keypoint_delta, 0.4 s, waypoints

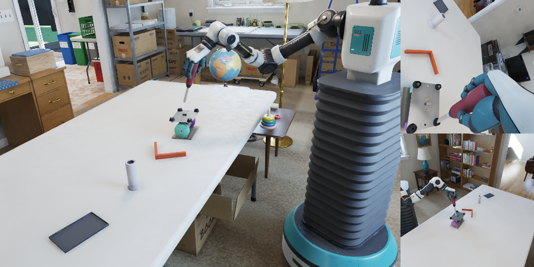R -52 391 1454, -29 93 22, -74 -7 -67, 22, tips 15 30 124, 24 65 125, 7 68 125, -10 43 56, -22 42 50. Base. Camera 682, -2 43 90, 100 4 0

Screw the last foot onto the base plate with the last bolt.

R490476531529511458540512497t501517494i499492498m500488495r500500500l501498501 B499500500
